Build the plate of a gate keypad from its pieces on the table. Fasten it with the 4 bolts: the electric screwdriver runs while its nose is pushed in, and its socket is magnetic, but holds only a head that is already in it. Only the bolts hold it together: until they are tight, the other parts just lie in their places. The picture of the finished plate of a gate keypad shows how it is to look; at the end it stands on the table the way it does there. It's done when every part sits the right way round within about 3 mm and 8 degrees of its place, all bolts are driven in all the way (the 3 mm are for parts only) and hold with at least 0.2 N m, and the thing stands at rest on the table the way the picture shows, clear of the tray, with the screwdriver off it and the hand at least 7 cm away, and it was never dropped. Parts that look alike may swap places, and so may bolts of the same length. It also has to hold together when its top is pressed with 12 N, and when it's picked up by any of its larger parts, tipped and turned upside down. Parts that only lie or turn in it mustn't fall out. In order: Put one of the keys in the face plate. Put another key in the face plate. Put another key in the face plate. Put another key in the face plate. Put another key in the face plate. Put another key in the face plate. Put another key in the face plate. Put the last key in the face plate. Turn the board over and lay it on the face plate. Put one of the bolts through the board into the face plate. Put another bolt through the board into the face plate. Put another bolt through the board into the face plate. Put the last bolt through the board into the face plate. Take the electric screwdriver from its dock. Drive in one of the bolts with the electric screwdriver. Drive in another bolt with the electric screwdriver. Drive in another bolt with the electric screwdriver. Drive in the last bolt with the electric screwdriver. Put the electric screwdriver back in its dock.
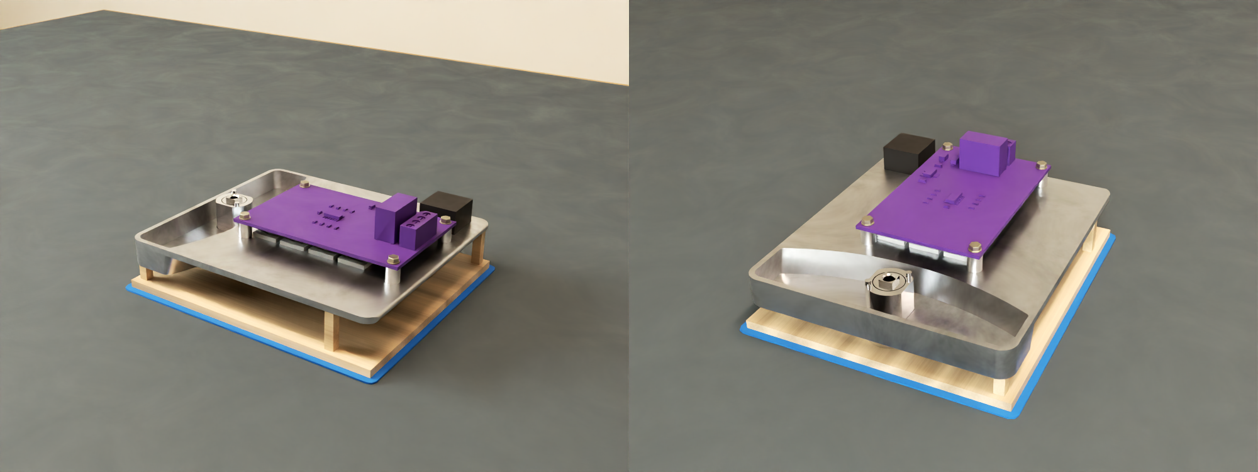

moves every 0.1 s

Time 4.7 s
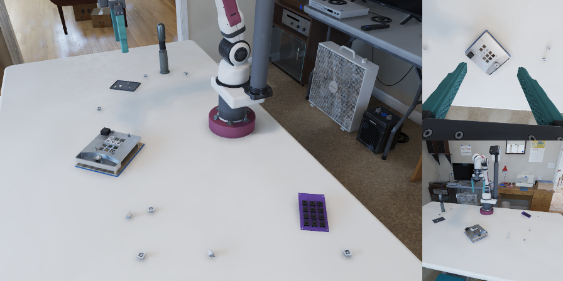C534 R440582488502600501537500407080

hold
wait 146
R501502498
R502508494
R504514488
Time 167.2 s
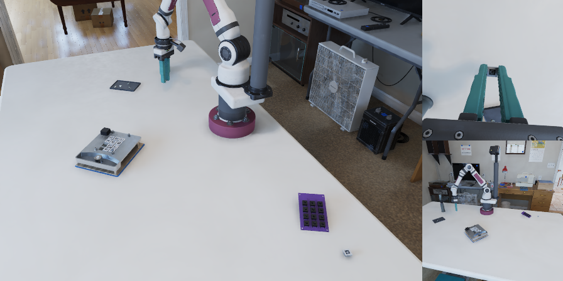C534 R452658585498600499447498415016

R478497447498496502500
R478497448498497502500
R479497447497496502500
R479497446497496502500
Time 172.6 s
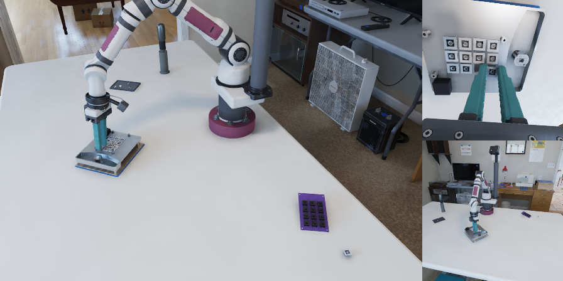C534 R413663480492599492468489406016

R503503502
R503503502
R502502501
R501503500500500499514
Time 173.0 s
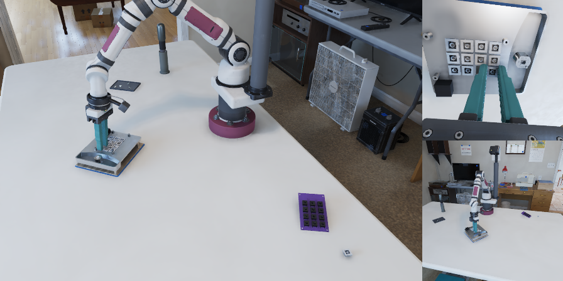C534 R414664480491599492468490406016

R501503500501500499505
hold
hold
hold
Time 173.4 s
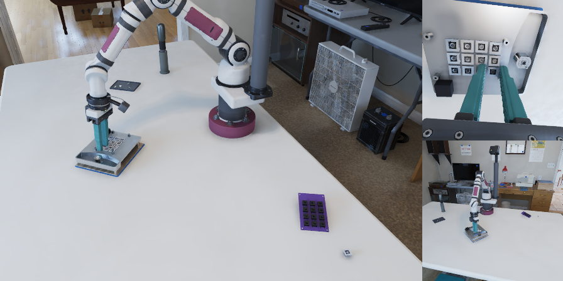C534 R414664480492599493468491406021

hold
hold
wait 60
R501500499
R504492498499498500500
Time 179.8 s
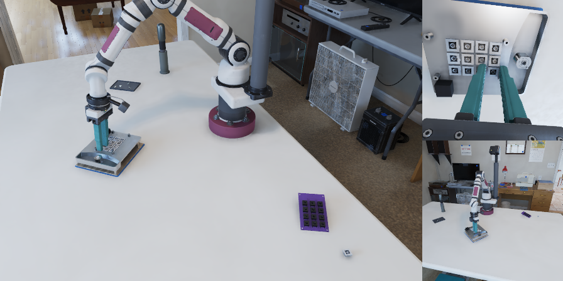C534 R414664480492599493468491406021

R510485495499497500500
R519481489500494501500
R530483482500492501509
R539487476500489501500
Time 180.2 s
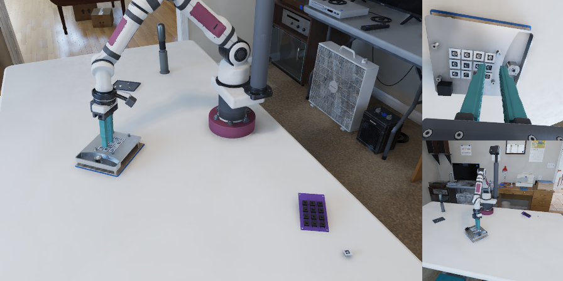C534 R421657476492599492475490404021

R544492472500487501500
R547498471500485500500
R547502471499484500500
R548503472499483500500
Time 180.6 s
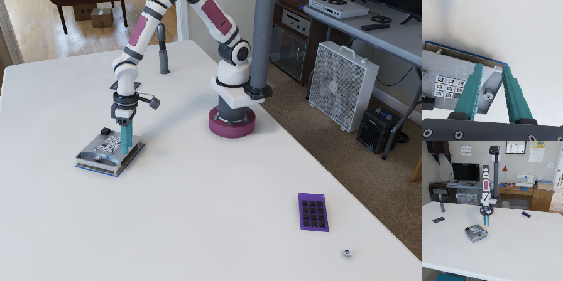C534 R440656465491599490495490401030

R550502472500482500500
R551501472500481500500
R551501472499481501500
R551501473499480501500
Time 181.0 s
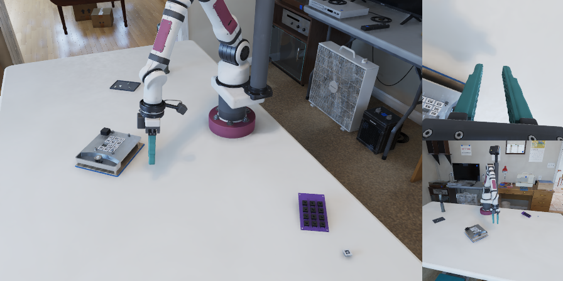C534 R460656454492599489521490403030

R552502473499480500500
R551503472499479500500
R551503471499479500500
R552502472500479501500
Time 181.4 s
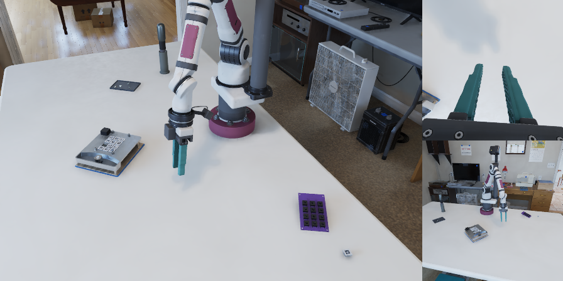C534 R480657443493599486548491412030

R554501472500479501500
R554502472499478500500
R552502472499478500500
R551501473499478500500
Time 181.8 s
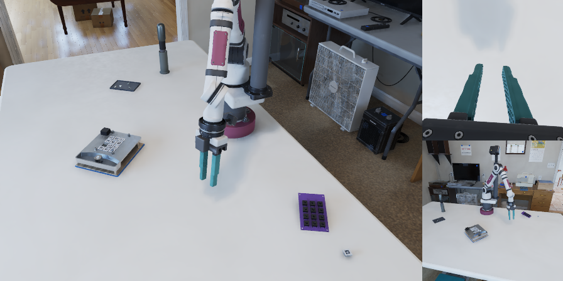C534 R501658432495599485571493430030

R551500473499478500500
R551500472499479500500
R551499471499479501500
R550500472500479501500
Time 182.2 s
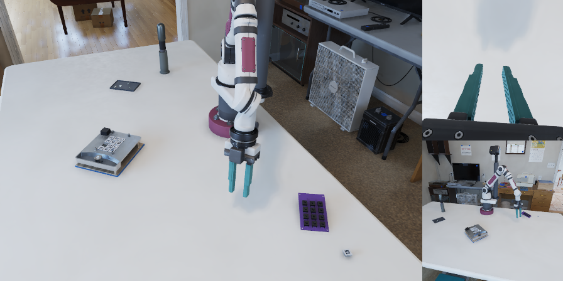C534 R522658421497599483589495454030

R550500472500479500500
R551501471499480500500
R552501470499481500500
R553501470499481500500
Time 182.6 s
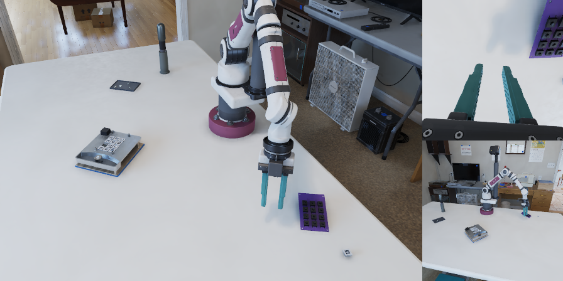C534 R542658409499599484598497480030

R551501470499482500500
R550501470499482501500
R549501471499483501500
R548502472499485500500
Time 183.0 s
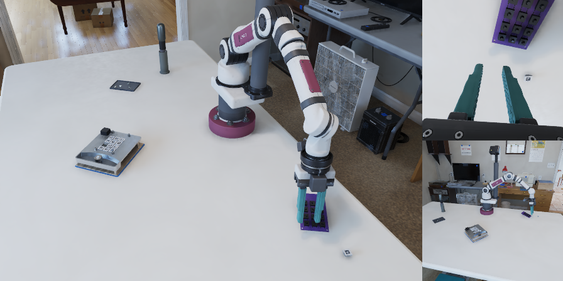C534 R563658398501599484600500505030

R545504473499487500500
R541505475498489499500
R534505479498490499500
R526507484499493499500
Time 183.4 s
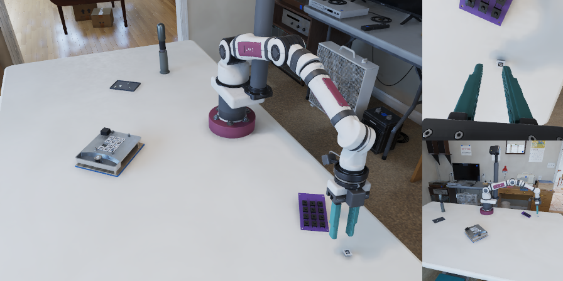C534 R579660388503599484598500520030

R519509489499495500500
R510506494
hold
hold
